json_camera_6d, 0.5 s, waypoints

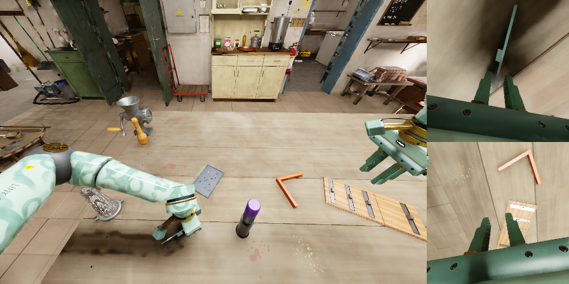R 406 81 362, 0 73 68, 2 -68 73, 28. L -85 298 512, 0 73 68, -53 -58 62, 22. Base. Camera 1339, 0 -73 -68
{"right": {"position": [0.406, 0.081, 0.362], "rotation": [-1.000, -0.011, 0.017, 0.020, -0.684, 0.729], "gripper": 0.028}, "left": {"position": [-0.085, 0.298, 0.512], "rotation": [-0.847, 0.362, -0.390, -0.532, -0.577, 0.619], "gripper": 0.022}, "base": [0.000, 0.000, 0.000]}

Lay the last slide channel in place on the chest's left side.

{"right": {"position": [0.407, 0.080, 0.362], "rotation": [-1.000, -0.022, 0.020, 0.030, -0.679, 0.733], "gripper": 0.028}, "left": {"position": [-0.085, 0.299, 0.513], "rotation": [-0.855, 0.351, -0.382, -0.519, -0.584, 0.624], "gripper": 0.000}, "base": [0.000, 0.000, -0.001]}
